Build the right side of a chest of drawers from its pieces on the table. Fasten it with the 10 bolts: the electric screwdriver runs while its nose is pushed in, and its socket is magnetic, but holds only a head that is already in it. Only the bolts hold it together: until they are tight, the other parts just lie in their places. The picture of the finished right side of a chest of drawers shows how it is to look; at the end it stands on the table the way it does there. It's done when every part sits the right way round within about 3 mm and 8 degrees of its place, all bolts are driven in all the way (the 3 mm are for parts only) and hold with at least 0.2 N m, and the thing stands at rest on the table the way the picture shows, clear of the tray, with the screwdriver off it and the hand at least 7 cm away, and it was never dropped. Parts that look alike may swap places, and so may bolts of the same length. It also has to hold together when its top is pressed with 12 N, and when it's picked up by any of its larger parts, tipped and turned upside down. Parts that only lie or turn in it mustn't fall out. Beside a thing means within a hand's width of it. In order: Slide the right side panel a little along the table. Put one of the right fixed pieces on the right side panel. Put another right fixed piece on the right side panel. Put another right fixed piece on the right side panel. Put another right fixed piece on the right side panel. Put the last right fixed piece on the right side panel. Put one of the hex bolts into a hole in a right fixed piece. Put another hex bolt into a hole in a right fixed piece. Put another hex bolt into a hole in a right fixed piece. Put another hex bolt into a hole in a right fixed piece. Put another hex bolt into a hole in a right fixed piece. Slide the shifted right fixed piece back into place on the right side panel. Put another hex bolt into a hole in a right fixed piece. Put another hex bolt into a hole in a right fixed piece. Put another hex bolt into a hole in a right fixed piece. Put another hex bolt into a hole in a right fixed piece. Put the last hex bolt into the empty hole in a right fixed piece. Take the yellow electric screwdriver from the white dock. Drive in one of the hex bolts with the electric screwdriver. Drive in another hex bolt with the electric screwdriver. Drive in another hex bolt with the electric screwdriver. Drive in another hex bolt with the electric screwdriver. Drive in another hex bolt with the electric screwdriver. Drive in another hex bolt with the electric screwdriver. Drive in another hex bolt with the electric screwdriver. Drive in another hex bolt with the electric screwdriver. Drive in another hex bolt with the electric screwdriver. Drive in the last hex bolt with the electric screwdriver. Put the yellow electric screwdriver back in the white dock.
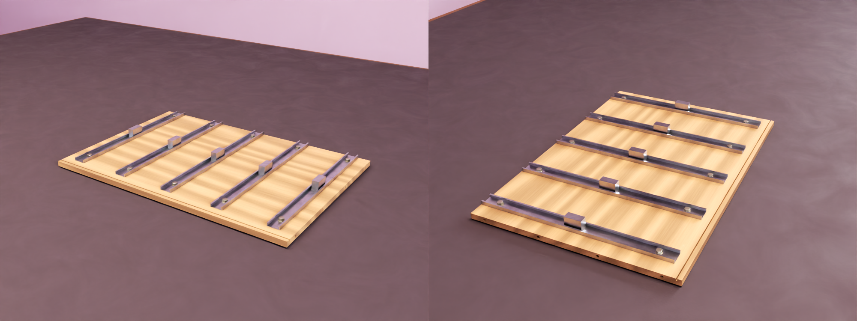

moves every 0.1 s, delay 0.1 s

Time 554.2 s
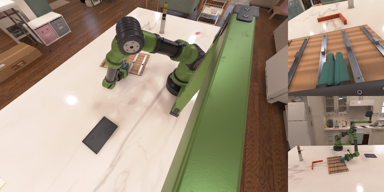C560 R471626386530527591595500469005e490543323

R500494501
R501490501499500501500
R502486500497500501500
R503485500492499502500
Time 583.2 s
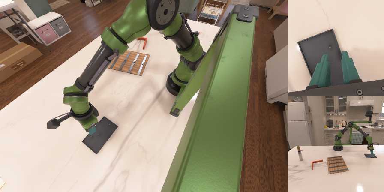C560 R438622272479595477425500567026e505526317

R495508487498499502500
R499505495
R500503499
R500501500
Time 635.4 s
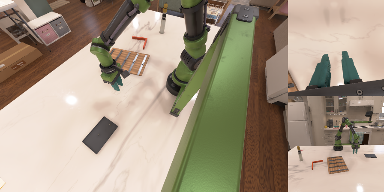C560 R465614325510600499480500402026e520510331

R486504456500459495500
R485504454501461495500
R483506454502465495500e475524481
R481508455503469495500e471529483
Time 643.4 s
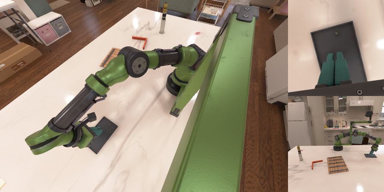C560 R448625275520594527579501439006e493551309

R509486542500497500500
R510489549501497501500
R511490551501496501500
R512490551501496501500
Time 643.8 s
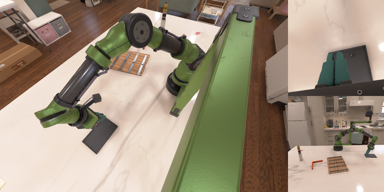C560 R451619292518594528582502442006e495535323

R510492552501496501500
R509494553502497502500
R510495553502497502500
R511496553502496502500
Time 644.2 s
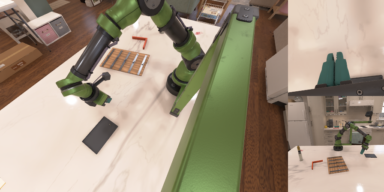C560 R457615317513594531585505448006e505520338

R512498553502496503500
R512500552502496503500
R512501551502497503500
R513502551503497504500
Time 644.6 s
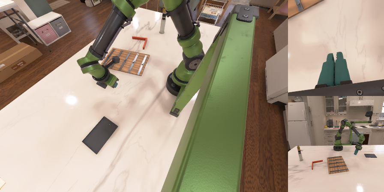C560 R461615336508594533587509452006e512514344

R512503550503496505500
R511505549503496505500
R512507550502497505500
R513508550502497505500
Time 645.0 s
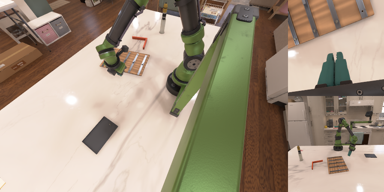C560 R467617360499593537589518458006e522508351

R510511548503496505500
R507514545503496505500
R506515538502497505500
R505513528502498504500e496503511
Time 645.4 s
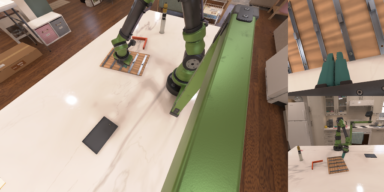C560 R470621378491591540590525463006e524508354

R503512516
R501510508
R500507503
R500503501500500501500
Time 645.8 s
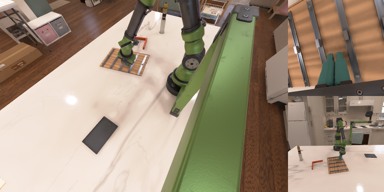C560 R472627387487590541589529465006e521510358

hold
hold
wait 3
R500500500500500500505
hold
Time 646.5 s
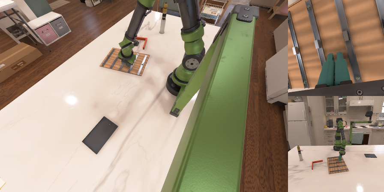C560 R472627387486590541589529465006e521510358

hold
hold
hold
R500500500501500498500
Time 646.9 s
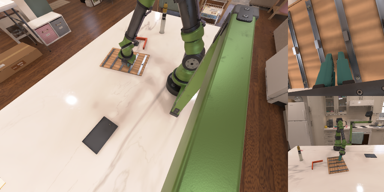C560 R472627387486590541589529465011e521510358

R500500500502500496500
R499499498503499492500
R500498498504499488500
R499497497506499484500
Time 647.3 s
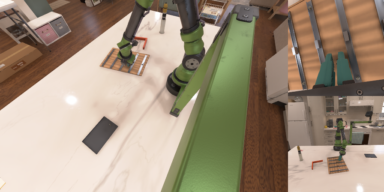C560 R472627387492590543591525466011e519511358

R499498497509498482511
R498498497512498483500
R498497498515499485500
R498497497518499488500
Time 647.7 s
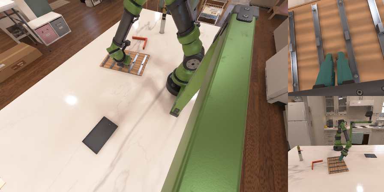C560 R471626385512583554595506470011e511516356

R498498496521499491500
R499499497522500493500
R499500497522500494500
R500500497521500494500
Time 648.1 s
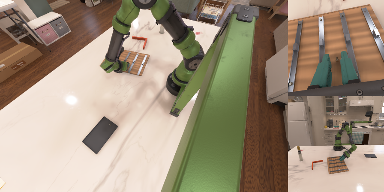C560 R471625384523562575596500471022e500525346

R500499498520500494500
R499500499516500495500
R499501499513500496500
R500500499509500497500
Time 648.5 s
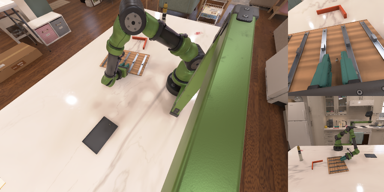C560 R470625383527536589596500471022e492536335

R500500499505500498500
R500500500
hold
hold
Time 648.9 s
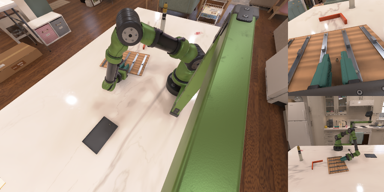C560 R470625383528527592596500471022e489540331

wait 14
R500500500500500500493
R500500501
R501501502500499500500
R502502503
R502502503501499500500
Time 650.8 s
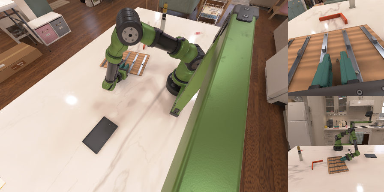C560 R470625383527527592596500472015e489540332

R501501504501499500500
R501501504500499500500
hold
R500500501
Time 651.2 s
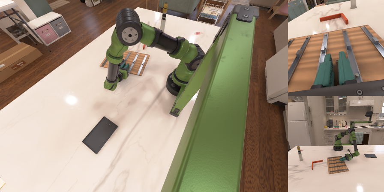C560 R471626385526527593596500473015e489540332

R500500501
hold
hold
hold
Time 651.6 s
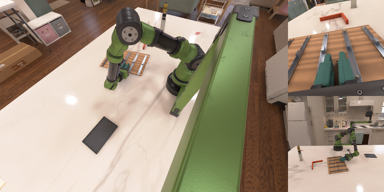C560 R471626385526527593596500473015e489540332

hold
hold
hold
hold
hold
hold
hold
R501500499
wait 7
R500500500500500500493
hold
R499501500
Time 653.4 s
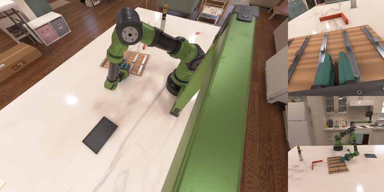C560 R471626385526527593596500473015e489540332

hold
R500500500500500500497
hold
hold
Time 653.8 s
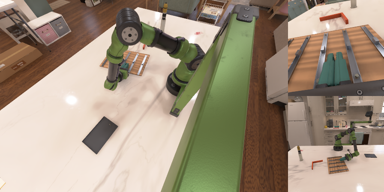C560 R471626385526527593596500473005e489540332

hold
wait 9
R500498500
R500494501
R500489500498500501500
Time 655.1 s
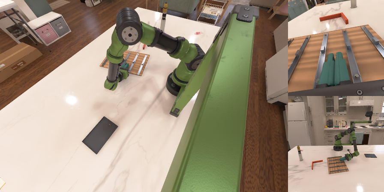C560 R471626385526527593596500473005e490540332

R500486500496499501500
R503485498492499502500
R507485497487498503500
R510489496482496505500
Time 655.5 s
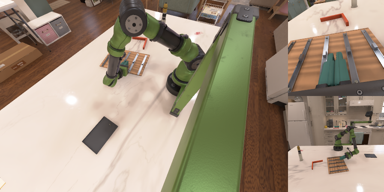C560 R472620384524536590597500474005e497529336

R511494495478495505500
R512497495476494505500
R513498494475492504500
R513499493475489503500
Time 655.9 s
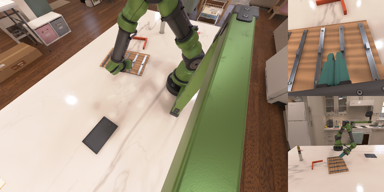C560 R476617383515561578598500481005e508517343

R513499493476487502500
R514499493477484501500
R514500492477481499500
R512501492478479498500
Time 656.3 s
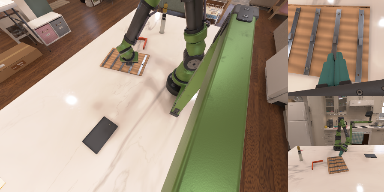C560 R483617380498587550600500504005e532504350

R511502492480477497500
R511502492482473495500e521496508
R512503491484470494500
R513503489487467493500e511499511
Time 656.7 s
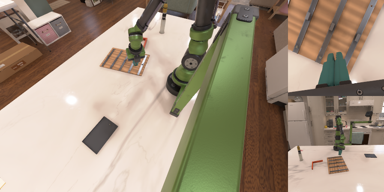C560 R488617376491597521592500540005e542502353

R513503488490464492500
R512504490493467493500
R508504492495473496500
R507504494497478497500
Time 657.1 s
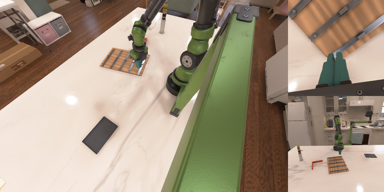C560 R493619372494600506567499574005e544502356

R507504494498480497500e502502512
R507506493499480497500
R506507494499482498500
R503508496499487499500e501505523
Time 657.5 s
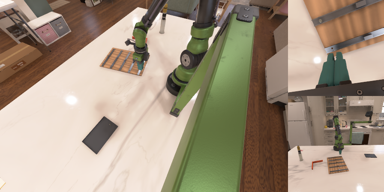C560 R496621369498600501537500593005e544503362

R501507499
R500504499500498500500
hold
hold
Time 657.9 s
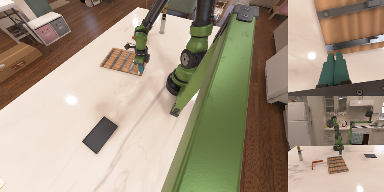C560 R496623368499600500529500596005e544504366

hold
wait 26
R499500501
R496501501e498503509
R492502502
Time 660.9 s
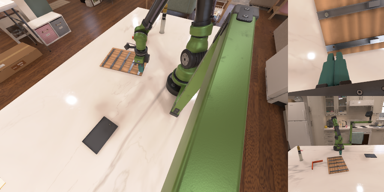C560 R496623369499600500529500596005e544504366

R488504503e492507517
R486505503
R489505502
R492505502
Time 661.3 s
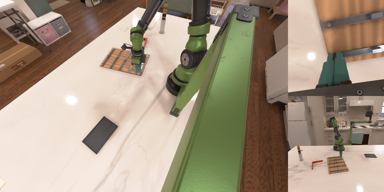C560 R491625370499600500529500596005e540508374

R496504501
R499503500
R500502500
R500501499
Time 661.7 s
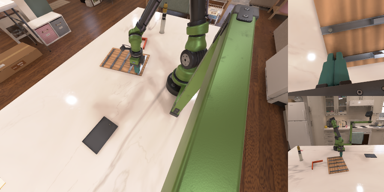C560 R490627370499600500529500596005e538509375

R499501500
hold
hold
hold
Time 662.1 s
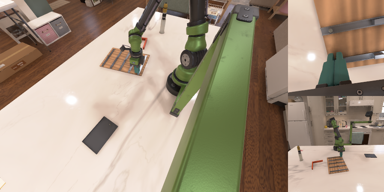C560 R489627370499600500529500596005e538509375

R500501500
hold
R501501500
R501501500
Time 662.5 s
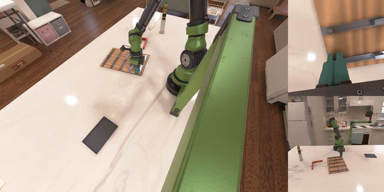C560 R489627370499600500529500596005e538509375

R500502500
R500502500
R500502500
R500503500
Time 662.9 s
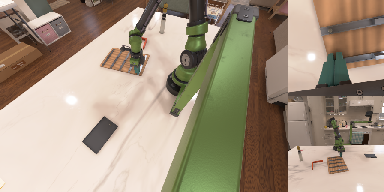C560 R490628370499600500529500596005e537509376

hold
hold
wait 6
R501502499
hold
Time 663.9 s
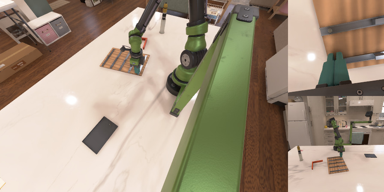C560 R490628370499600500529500596005e537509376

hold
R501502499
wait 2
R500502499
hold
R499502500
hold
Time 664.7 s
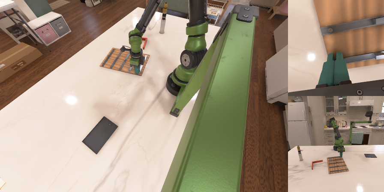C560 R490628370499600501529500596005e537509376

hold
R500502501
hold
R501502501
R502502500
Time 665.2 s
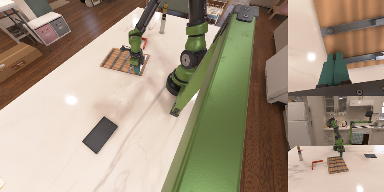C560 R489628370499600500529500596005e537509376

hold
R501502499
R500503499
R500503500500504500500
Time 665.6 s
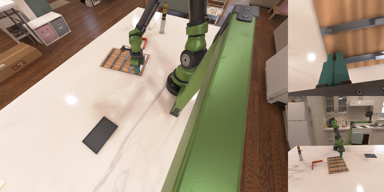C560 R490628370499600501529500596005e537509376

R500503501500511500500
R501504501500520500500
R501504501500529500500
R502504502500536501500
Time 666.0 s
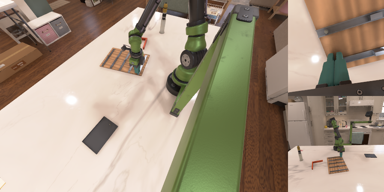C560 R490628370499600501544500590005e537509375

R502504502500539501500
R503504502500540500500
R503504502501540500500
R503503502501541500500
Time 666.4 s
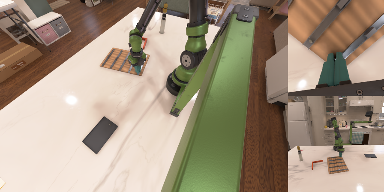C560 R491628371500600501588500548005e536507370

R504503502501541500500
R504503501500540500500
R504503499500540500500
R504503499500541500500
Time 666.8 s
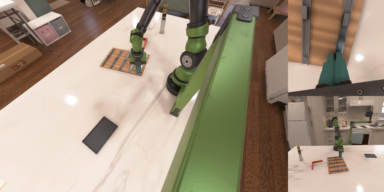C560 R492628372500600501600500499005e535506367

R504503499500541499500
R504503499500541499500
R504504498501541499500
R504504497501540499500
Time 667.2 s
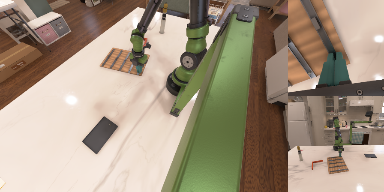C560 R493628371500600501578500437005e534505363

R503503497500540499500
R503503497500541500500
R503503497500541500500
R503503496500540499500
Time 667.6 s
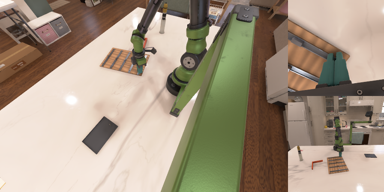C560 R494628370500600501530501404005e534505360

R502503496500540499500
R502503495500541499500
R501503496499541499500
R501503496499541499500
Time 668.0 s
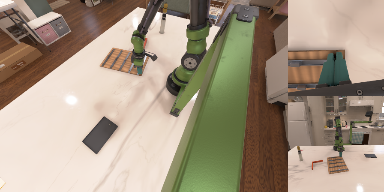C560 R494628369501600501479501402005e533505358

R500503496499541500500
R499503496500540500500
R498503497500540499500
R498503497499541499500
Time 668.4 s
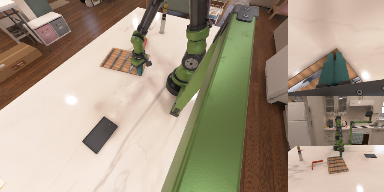C560 R494628367500600500428500431005e532505355

R498503498499541500500
R498503498500540500500
R498502499500540500500
R497503499500541500500
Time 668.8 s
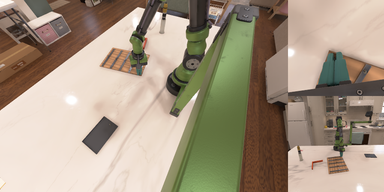C560 R492628366500600499402500482005e531505353

R497503500499541500500
R497503501499540500500
R497503502500540500500
R497503502500541500500
